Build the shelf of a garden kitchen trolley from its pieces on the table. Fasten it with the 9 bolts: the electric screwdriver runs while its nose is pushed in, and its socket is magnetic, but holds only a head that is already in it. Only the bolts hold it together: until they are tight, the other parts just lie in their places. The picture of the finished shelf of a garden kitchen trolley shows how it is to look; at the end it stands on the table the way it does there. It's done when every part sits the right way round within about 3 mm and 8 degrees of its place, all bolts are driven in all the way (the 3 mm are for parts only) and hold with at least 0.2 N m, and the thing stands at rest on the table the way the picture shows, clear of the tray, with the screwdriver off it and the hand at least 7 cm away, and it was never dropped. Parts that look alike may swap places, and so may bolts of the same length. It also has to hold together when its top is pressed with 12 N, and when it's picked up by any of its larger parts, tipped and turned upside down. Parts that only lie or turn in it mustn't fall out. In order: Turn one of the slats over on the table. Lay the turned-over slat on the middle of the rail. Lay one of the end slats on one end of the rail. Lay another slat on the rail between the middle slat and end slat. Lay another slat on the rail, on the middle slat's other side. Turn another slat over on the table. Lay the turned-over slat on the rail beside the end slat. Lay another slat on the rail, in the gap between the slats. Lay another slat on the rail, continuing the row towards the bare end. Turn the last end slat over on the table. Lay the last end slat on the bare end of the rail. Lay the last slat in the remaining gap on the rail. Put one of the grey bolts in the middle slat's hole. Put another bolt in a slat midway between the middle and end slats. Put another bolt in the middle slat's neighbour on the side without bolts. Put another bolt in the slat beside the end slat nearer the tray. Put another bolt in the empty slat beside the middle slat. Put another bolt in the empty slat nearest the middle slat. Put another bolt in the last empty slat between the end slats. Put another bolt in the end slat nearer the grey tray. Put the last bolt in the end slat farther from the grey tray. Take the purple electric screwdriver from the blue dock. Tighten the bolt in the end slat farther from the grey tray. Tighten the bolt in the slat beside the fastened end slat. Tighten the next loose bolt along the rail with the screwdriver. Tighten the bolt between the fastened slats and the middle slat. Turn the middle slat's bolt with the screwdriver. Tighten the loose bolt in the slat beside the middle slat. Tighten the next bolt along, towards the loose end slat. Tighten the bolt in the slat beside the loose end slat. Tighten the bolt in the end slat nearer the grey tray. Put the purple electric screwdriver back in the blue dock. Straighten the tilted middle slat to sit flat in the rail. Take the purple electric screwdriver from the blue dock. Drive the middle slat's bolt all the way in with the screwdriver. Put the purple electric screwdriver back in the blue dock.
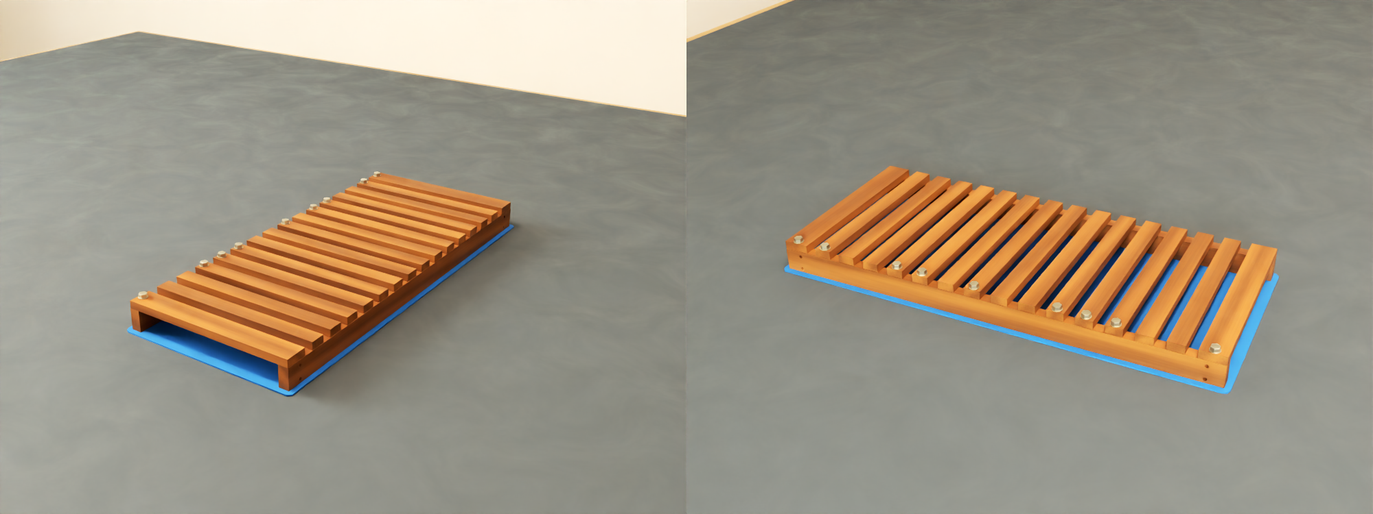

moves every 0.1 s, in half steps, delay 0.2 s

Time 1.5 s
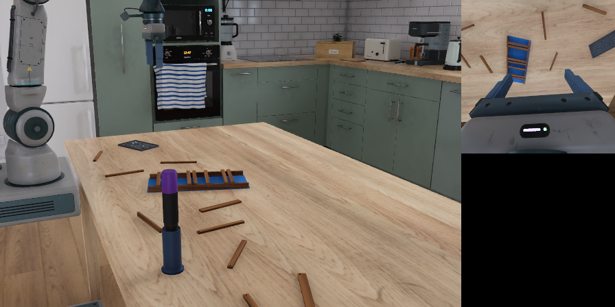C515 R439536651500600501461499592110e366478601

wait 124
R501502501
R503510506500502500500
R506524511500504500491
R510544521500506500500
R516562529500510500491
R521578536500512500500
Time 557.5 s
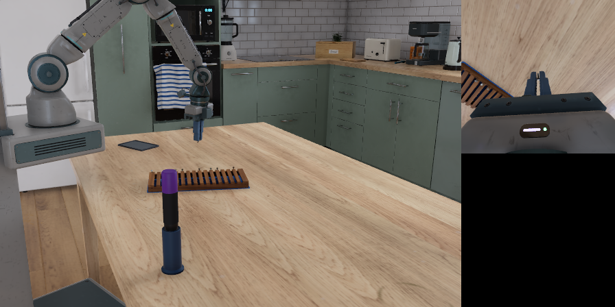C515 R475606678499600503563499578006e426477661

R576516426483552486500
R575514427484550488500e525542521
R575514427483548489500
R575516427483546492500
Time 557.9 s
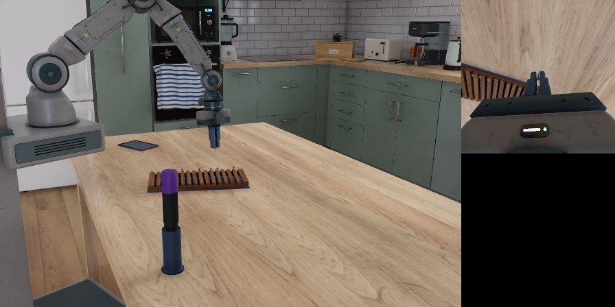C515 R491609662507599490588499548006e430485666

R570520432484542493500
R558520442487534496500
R543516458489524497500
R525514474493514499500
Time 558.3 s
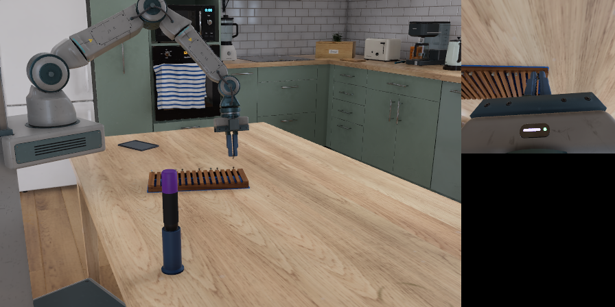C515 R506613647506597476598499519006e437498668

R511510488497508497500
R503504494
R499502499500500500500
hold
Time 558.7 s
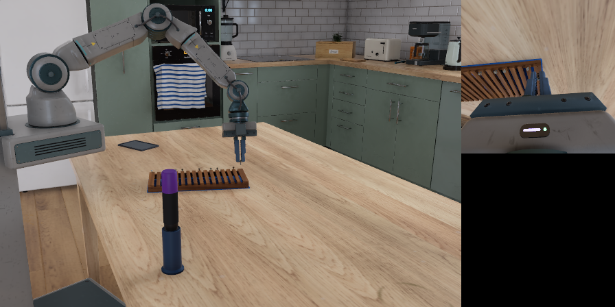C515 R509615644505596473599498512006e439502669

R500500500
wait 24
R500504503
R499512504
R499516507
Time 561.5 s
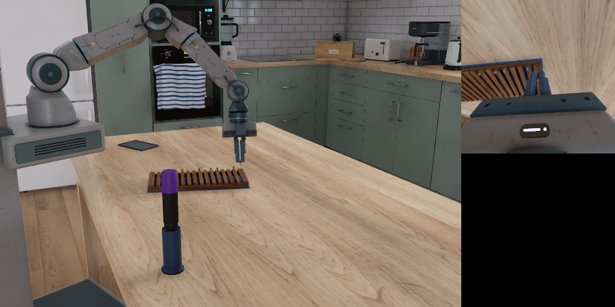C515 R509615644505596473599498512006e439503669

R499516507
R499512507
R499510504
R500506503
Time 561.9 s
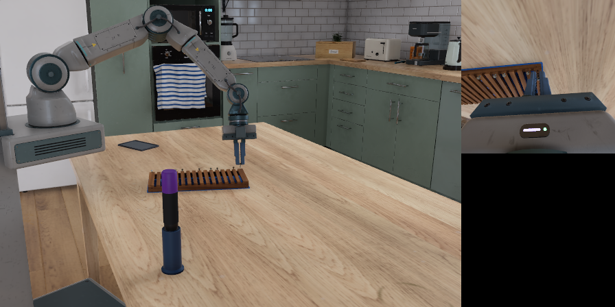C515 R509619645505596473599498512006e440505670

R501506501
hold
R499502499
R500500497494500500500
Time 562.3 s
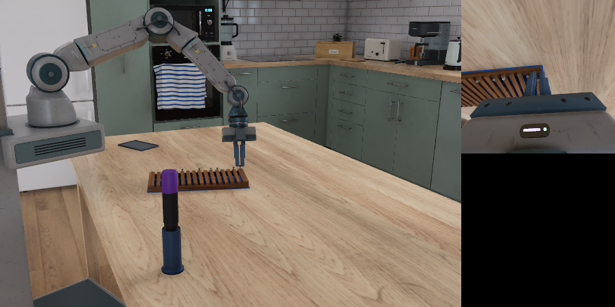C515 R509620645505596473599498512006e440506670

R500500497487500499500
R501502499477500498500
R500502500469500495500
R499502501464500494500
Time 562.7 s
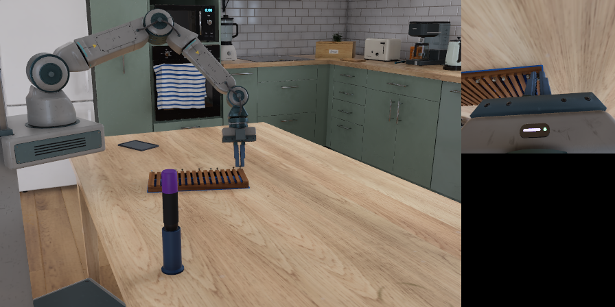C515 R509620645505594467599499512006e438509675

R499502501466500495500
R500502503476500496500
hold
R500502500
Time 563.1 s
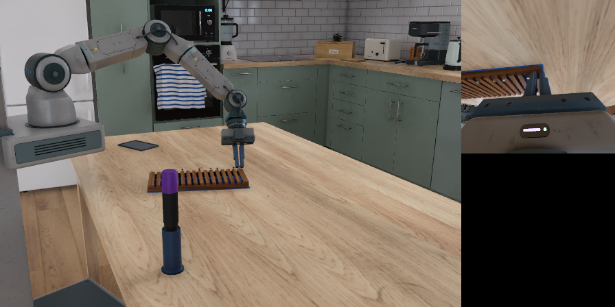C515 R508621646508583445599499512006e434519688

hold
hold
hold
hold
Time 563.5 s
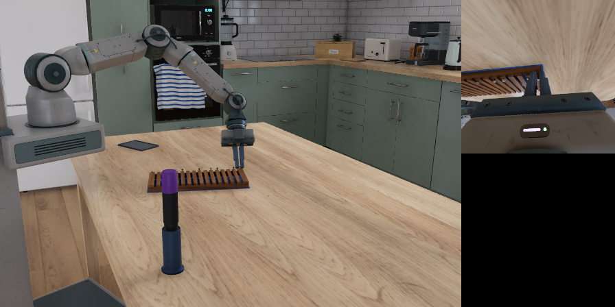C515 R508621646508582443599498512006e434520688

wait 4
R501500501
R501502501
R503506500
R501506499
R499506499
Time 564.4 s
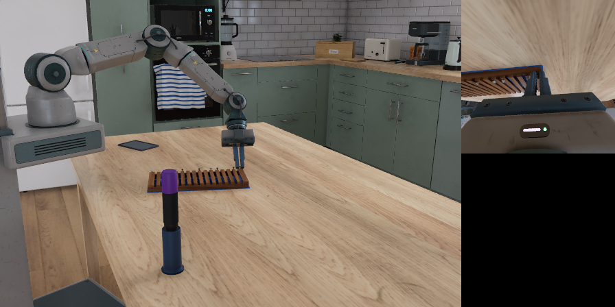C515 R509621646508582443599498512006e434520688

R496506499
hold
R500506500
R501506501
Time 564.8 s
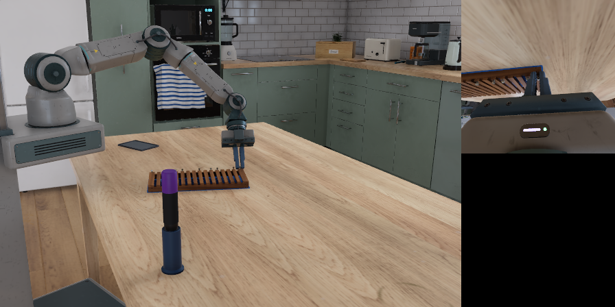C515 R509621646509582443599498512006e434521688

R499504501
hold
hold
R501504501
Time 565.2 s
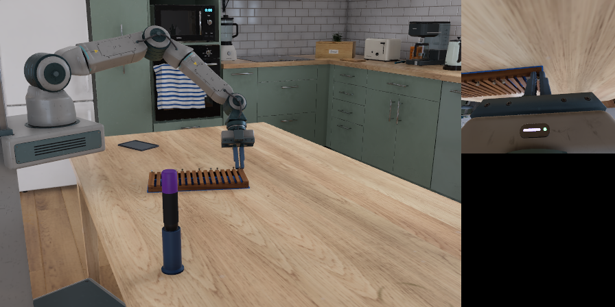C515 R509622646509582443599498512006e434521688

hold
R504506501
hold
hold
hold
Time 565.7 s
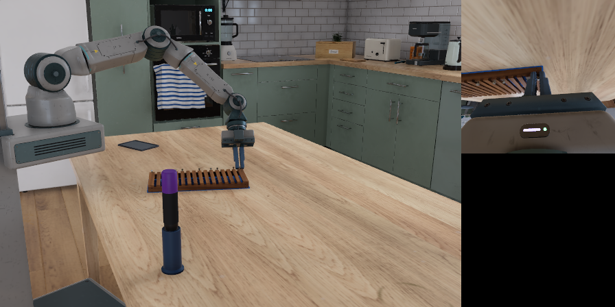C515 R509622646508582443599499512006e434521688

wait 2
R503504500500498503500
R501502501500498511500
R501502501499498513500
R500500500500500506515
R500500500501500501504
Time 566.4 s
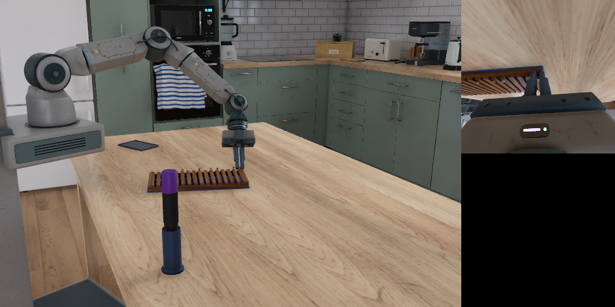C515 R509622646504582443599504512006e436522686

hold
hold
hold
hold
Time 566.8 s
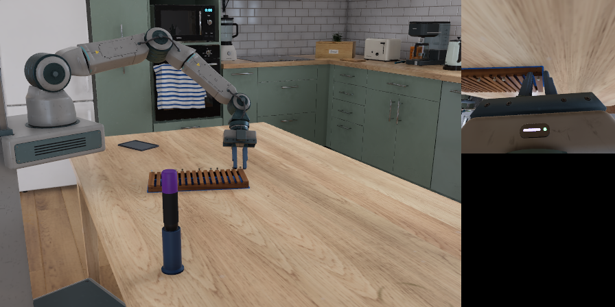C515 R509622646503582443599506512021e436522686

hold
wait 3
R500498500
hold
hold
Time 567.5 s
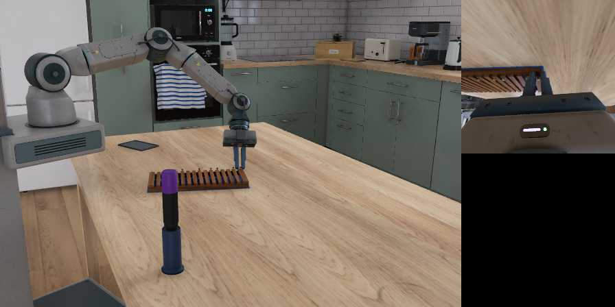C515 R509622646503582443599505512010e436522686

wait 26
R500492500
R500482500
R499464499
R499446499
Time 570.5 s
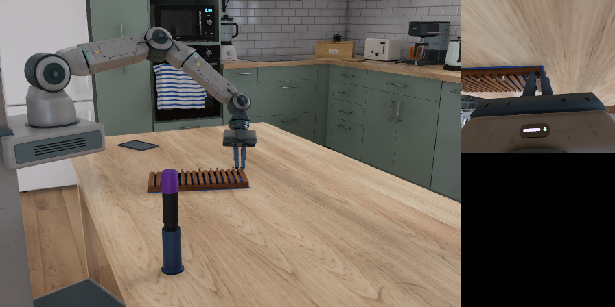C515 R509620646503582443599505512010e436521686

R499426499
R501414499
R501406499
R503404500
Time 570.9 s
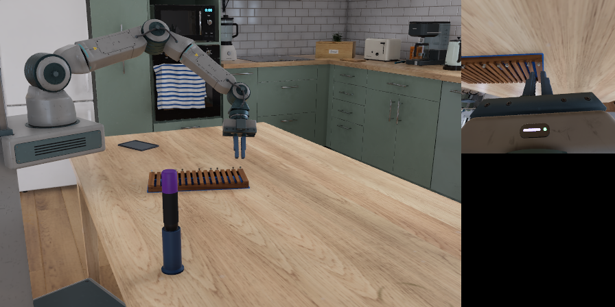C515 R509608646503582443599505513010e433510686

R500404500
R499406501
R497414500
R499424499
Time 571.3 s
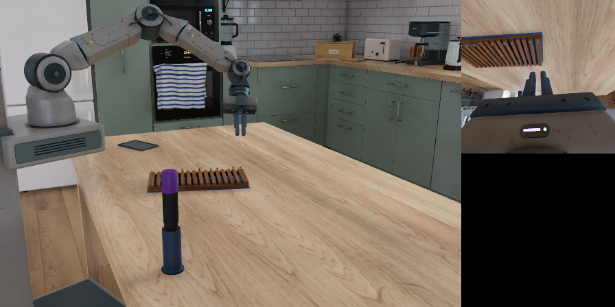C515 R509588646503582443599505513010e428498684

R500442500
R500462500
R500482500
hold
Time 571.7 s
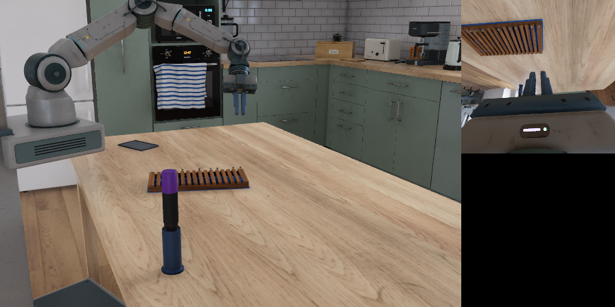C515 R509573646503582443599505513010e425492682

R500498500
hold
hold
R501500499 B499500498
R503500491500502500500 B495500490
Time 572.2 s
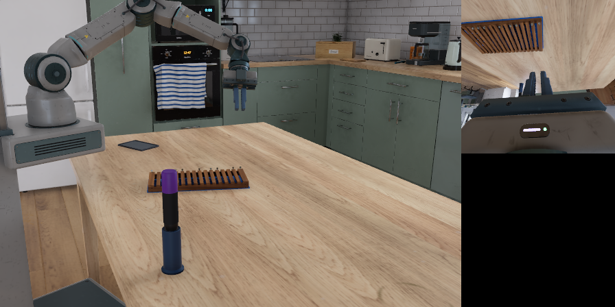C515 R509571646503582443599505513010e425492682

R504500473500504500500 B489500477
R504500449500508500500 B483501462
R505500433500512500500 B477501450
R504500435500512500500 B472502441
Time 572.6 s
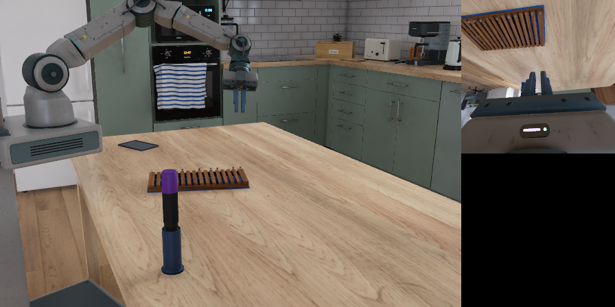C515 R507571629498582443600506504010e427492673

R499500443500510500500 B468502435
R496498449500508500500 B465502428
R496500460500506500500 B462503424
R494500469499506499500 B461503420
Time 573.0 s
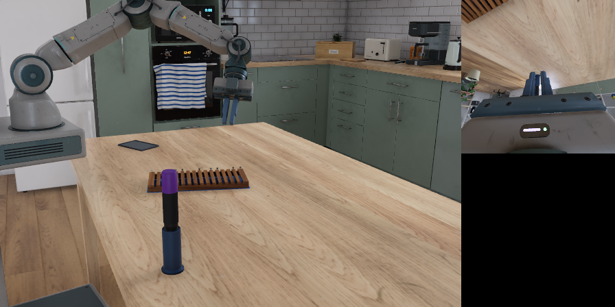C515 R494572579482582445597506478010e428493643

R492498476 B461503420
R497498492 B463503424
R502498504 B465503428
R506500517500498500500 B467502435
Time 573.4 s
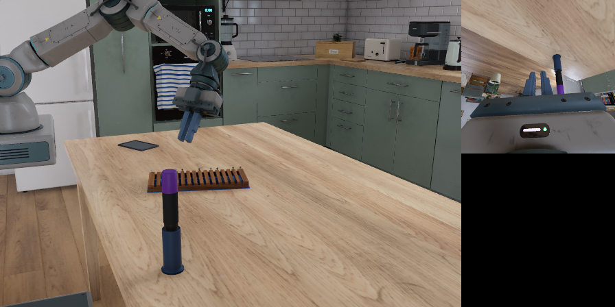C515 R465571531469582451588505453010e418494611

R513500527500494500500 B471502443
R519500535500492500500 B476501453
R525500540500492500500 B482501463
R531502549500492500500 B488501476
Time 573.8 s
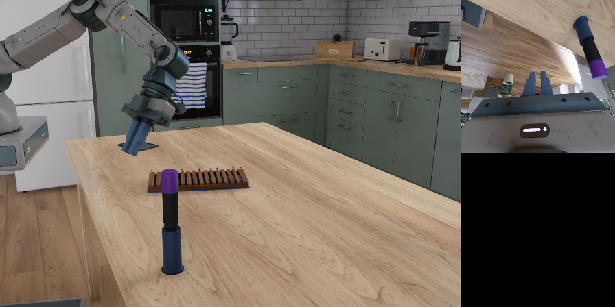C515 R440571509463582456581505441010e405493594

R532500553500490500500 B494501487
R531500549500490500500 B503501491
R519500529500494500500 B516500481
R498500493500502500500 B530500462
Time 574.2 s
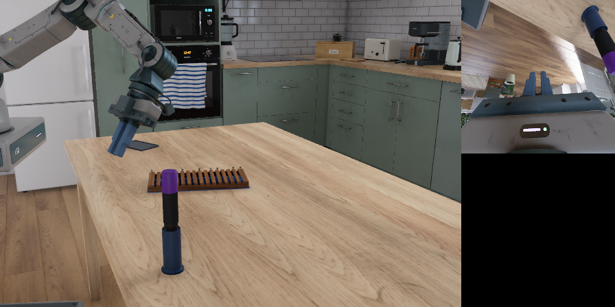C515 R439571512464582455582505443010e402492596

R472504454501510501500 B542498443
R456502439501514501500 B549497432
R453500447500512500500 B553497427
R470500471500508500500 B553497431
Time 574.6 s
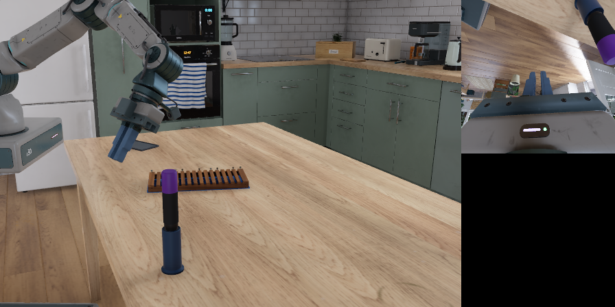C515 R436571489456582463569506428010e415493579

R490500493 B548497437
R509500505500498500500 B539498447
R526498519500492500500 B527498464
R548498534499488499500 B513499483
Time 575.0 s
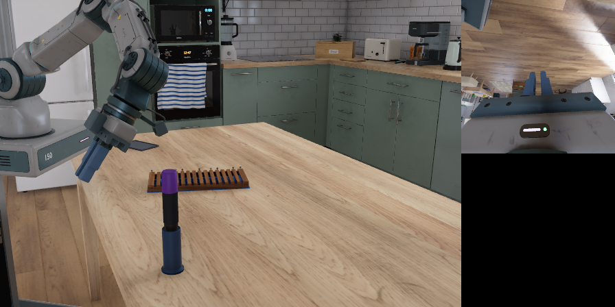C515 R431572464449582474553506415010e429493556

R562498545499486499500
R559498545500486500500e511492535
R543498533500490500500
R522500515
